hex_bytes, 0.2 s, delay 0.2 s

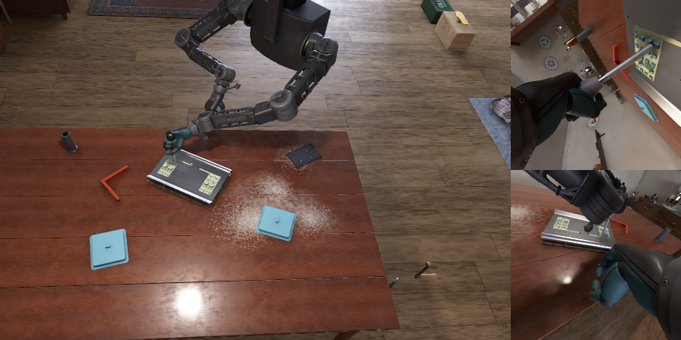R -73 1323 1268, 19 96 -20, -71 0 -70, 2, tips 17 34 107, 18 60 108, 7 43 74, -10 40 66. L -266 1249 990, -26 7 -96, 96 -7 -26, 0, tips 36 -63 103, 20 -35 70, 6 -34 70, -9 -31 65. Base. Camera 1419, 6 80 59, 100 -8 0

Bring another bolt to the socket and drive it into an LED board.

800800800800800800F91800800800800800800800800800800800800811800802800800800FFF800800800800800800800800800800800800800800800
